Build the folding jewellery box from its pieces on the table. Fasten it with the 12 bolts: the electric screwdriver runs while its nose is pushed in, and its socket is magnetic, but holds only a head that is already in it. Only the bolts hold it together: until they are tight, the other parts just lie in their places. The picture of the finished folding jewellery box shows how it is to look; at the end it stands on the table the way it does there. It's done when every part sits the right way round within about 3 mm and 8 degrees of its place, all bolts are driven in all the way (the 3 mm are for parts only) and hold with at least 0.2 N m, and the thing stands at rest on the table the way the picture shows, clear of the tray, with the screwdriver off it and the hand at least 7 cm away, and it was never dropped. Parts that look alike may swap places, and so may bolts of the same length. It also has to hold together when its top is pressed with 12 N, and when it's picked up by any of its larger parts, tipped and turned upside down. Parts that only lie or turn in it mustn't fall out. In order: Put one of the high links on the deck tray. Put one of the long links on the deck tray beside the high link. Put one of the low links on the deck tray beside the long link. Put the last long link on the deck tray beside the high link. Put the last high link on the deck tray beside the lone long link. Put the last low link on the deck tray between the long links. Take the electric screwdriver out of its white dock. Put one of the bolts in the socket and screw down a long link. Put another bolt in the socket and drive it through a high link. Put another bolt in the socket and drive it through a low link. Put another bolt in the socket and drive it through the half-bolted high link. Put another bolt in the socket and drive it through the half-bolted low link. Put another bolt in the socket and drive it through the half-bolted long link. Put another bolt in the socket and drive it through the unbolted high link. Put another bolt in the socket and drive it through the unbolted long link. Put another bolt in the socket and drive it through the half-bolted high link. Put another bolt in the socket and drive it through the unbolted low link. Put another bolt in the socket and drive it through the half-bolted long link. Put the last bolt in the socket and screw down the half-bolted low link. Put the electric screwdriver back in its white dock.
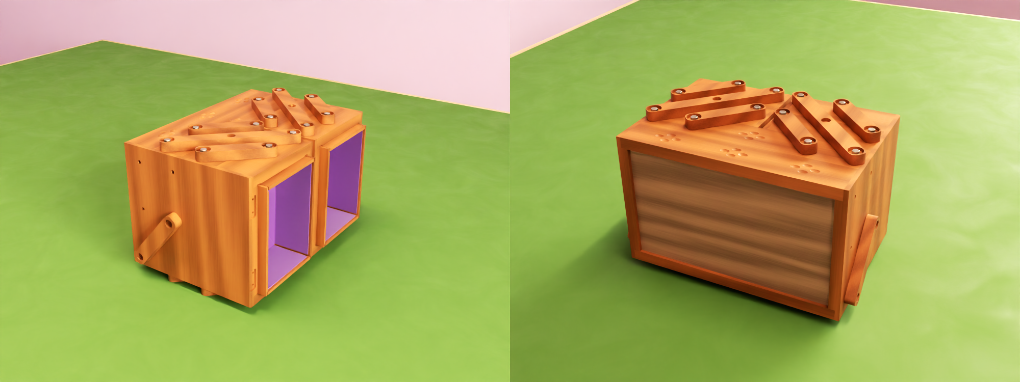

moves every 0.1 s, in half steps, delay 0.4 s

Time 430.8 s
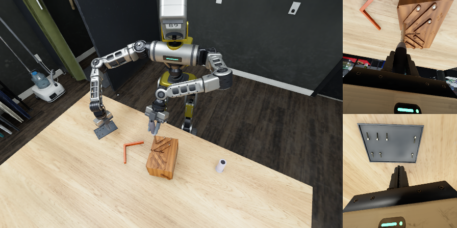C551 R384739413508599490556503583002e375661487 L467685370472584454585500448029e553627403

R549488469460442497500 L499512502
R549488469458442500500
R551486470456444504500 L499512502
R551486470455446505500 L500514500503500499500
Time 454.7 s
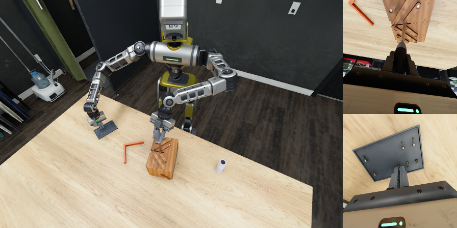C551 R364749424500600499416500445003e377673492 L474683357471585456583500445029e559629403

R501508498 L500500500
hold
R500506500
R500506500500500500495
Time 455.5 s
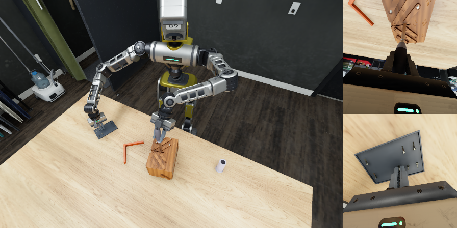C551 R365750423500600499416500445003e378673491 L475684358470584455583500445029e559629403

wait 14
R500504500
R500492500 L500500500
R502476497 L500502500
R523454486494498494500 L500504500
R547442472485496486500 L500508500
R571450459477496477500 L500510500
R587464449467494469500 L501514498
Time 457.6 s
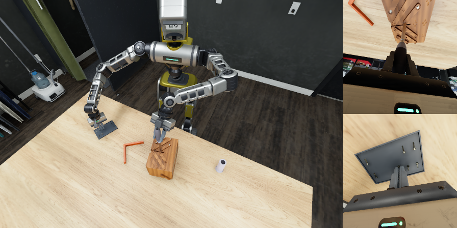C551 R365749423500600499416500445002e378673491 L475684358470584455583500445029e559629403

R596474446462492466500 L501516498
R599476445462494466500
R599478445462494466500
R598478442462494466500e508520502 L501512498
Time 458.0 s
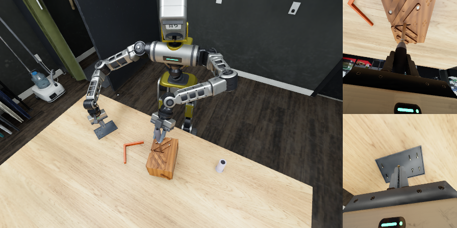C551 R375738417510599489418502443002e376670493 L475684358470584455583500445029e559630403

R596478441460494466500
R595480443459494468500
R593480446460496469500
R592476448461496467500 L500512500
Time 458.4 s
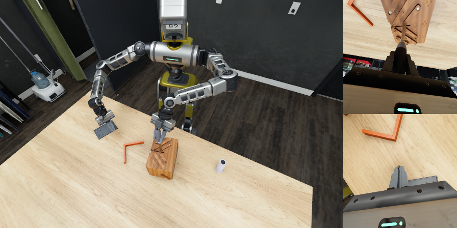C551 R396733406535586464422506438002e377673496 L475685358470584455583500445029e559630403

R592472448460496469500
R590470447460498469500
R591464450460498469500 L499512497
R586458454461498472500
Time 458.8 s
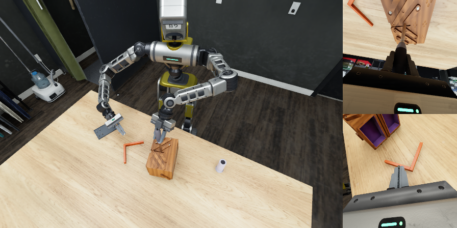C551 R417728394556561444426506433002e381681495 L475685358470584455583500445029e560630403

R568452464470500480500 L500512500
R548450475484500488500
R526456488492500493500
R509470496
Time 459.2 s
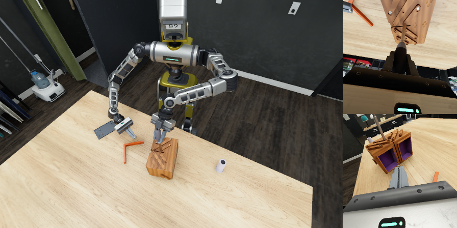C551 R438720383568527432429503430002e393696491 L475685358470584455583500445029e559630403

R500486500 L501512498
R500496500
L501514498
hold
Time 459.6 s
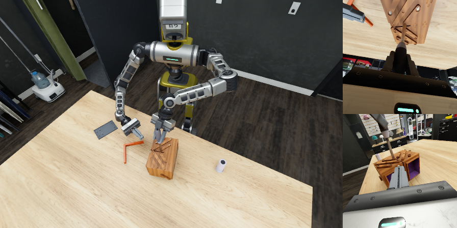C551 R449710377570508429429500430002e400702487 L475686358470584455583500445029e559630403

hold
hold
L501514498
hold
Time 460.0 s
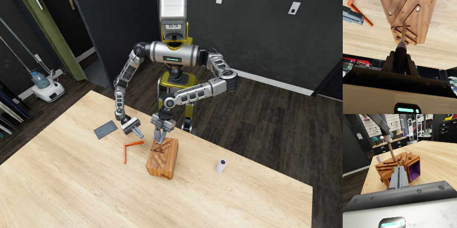C551 R449708377570508429429500430002e399702487 L475686358470584455583500445029e560630403

hold
hold
hold
L501514498
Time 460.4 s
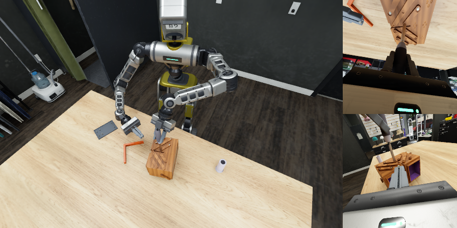C551 R449708377570508429429500430002e399702487 L475686358470584455583500445029e560630403

hold
hold
hold
hold
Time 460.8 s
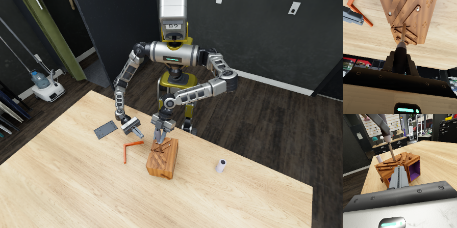C551 R449708377570508429429500430002e399702487 L475686358470584455583500445029e560630403

L501514498
hold
hold
hold
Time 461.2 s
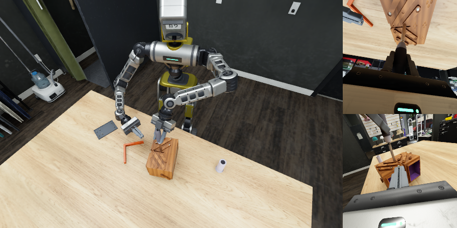C551 R449708377570508429429500430002e399702487 L475686358470584455583500445029e560631403

L500514500
hold
hold
L498516499
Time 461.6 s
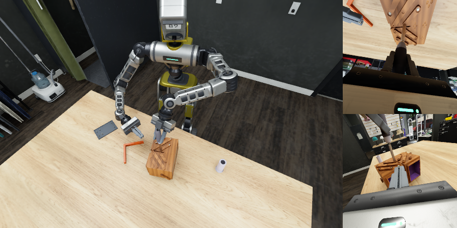C551 R449708377570508429429500430002e399702487 L475687358470584455583500445029e560631403

hold
L500514500
L499506497500496500500
L499498497500494500500
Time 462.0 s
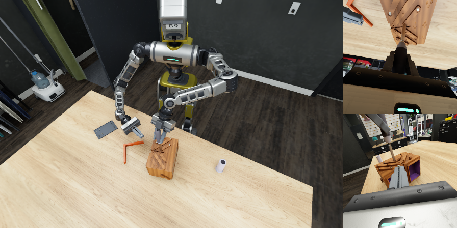C551 R449708377570508429429500430002e399702487 L475687358470584455583500445029e560631403

L499494497500496500500
L501492498
L501482498
L499466502
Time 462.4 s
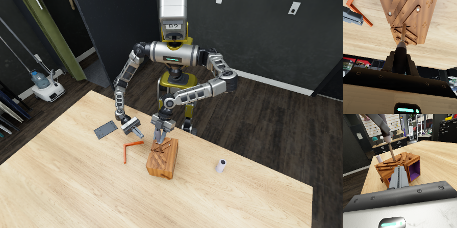C551 R449708377570508429429500430002e399702487 L475686358471584454584500446029e559630403

L484448511
L465438523500502500500
L445438537500504500500
L430450546500504500500
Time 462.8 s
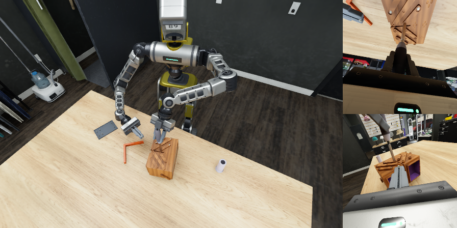C551 R449708377570508429429500430002e399702487 L475684358471584454585500447029e559629403

L419462554500504500500
L418474555500504500500
L432496548500504500500e438488514
L448514536
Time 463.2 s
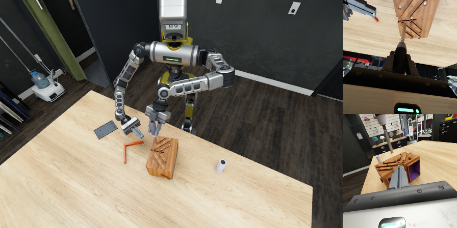C551 R449708377570508429429500430002e399702487 L468672362471584454584500446029e554624405

L471522520
L491522506
L500512500
hold
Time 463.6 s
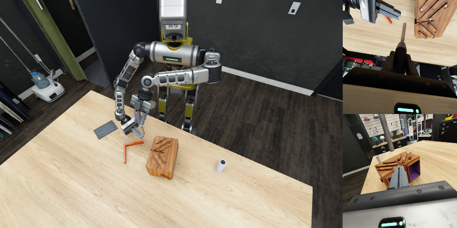C551 R449708377570508429429500430002e400702487 L451667373470584456582499443029e539620407

hold
hold
hold
hold
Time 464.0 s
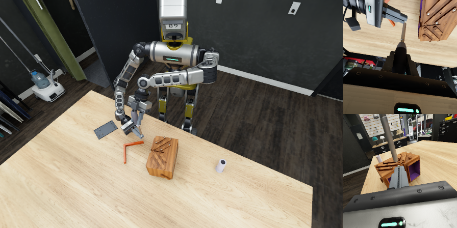C551 R449708377570508429429500430002e400701487 L447671376470584456582500443029e535621408

L500500500
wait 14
R500494500
R499488502
R499484502
R499482502
R500484500
R500486500
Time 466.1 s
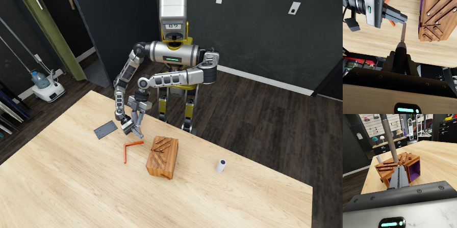C551 R449707377570508429429500430002e399701487 L447672376470584456582500443029e535621408

R500484500
R500482500
R500484500
R503486499
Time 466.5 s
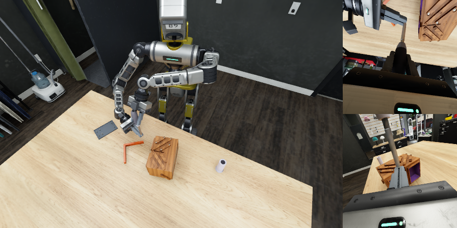C551 R449705377570509429429501430002e397700487 L447671376470584455582500443029e535621408

R503488499
R501492498
R500500500
R502504501
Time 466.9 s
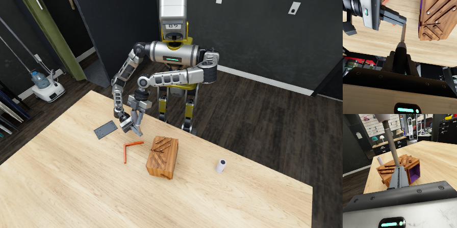C551 R449703378570509429429501430002e396698487 L447670376470584455582499443029e535621408

R502508501
R500508500
R500506500
hold
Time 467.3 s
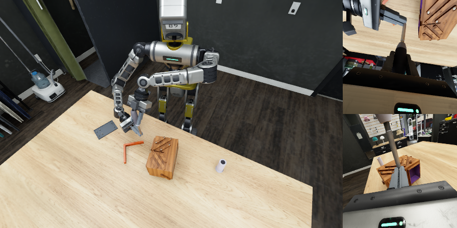C551 R449703377570509429429500430002e396698487 L447670376469584455582499443029e535621408

hold
hold
hold
hold
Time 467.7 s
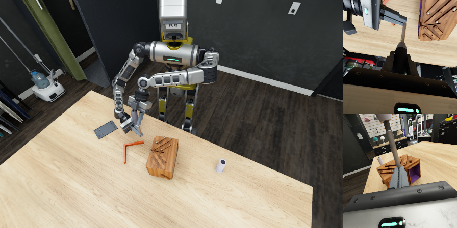C551 R449704377570508429429500430002e397699487 L447671376470584455582499443029e535621408

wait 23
R500500500500500500514
R500500500500500500511
hold
hold
hold
R500502500
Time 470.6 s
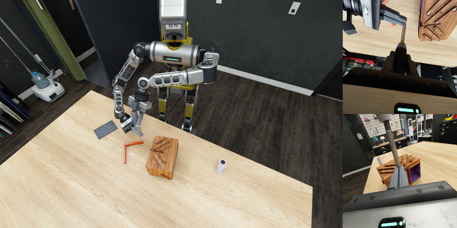C551 R449704378570508429429500430006e397700487 L447672376470584455582499443029e535621408

R496504502 L502492501
R487506513 L501480498
R474508524505500499500 L508472491500502500500
R458514535521502492500 L526476476
R447516541537504485504 L548490459500502500500
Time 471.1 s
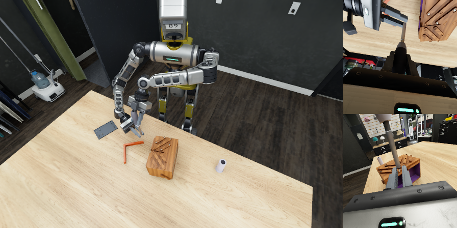C551 R449704377570508429429500430013e397700487 L447672376470584456582500443029e535621408

R448518536554508481500 L564512448500504500500
R452518529563514477500 L566534444500506500500
R449516523564518475500 L554546453
R448516520564522475500 L536544471500502500500
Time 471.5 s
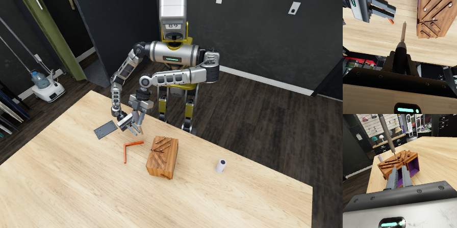C551 R442707383570513430428511431013e394698492 L451667372469584456582500442029e538620407

R446516519565524478500 L517534487
R448516520563528477503 L507522497
R448518520562532479500
R448520520561534481495
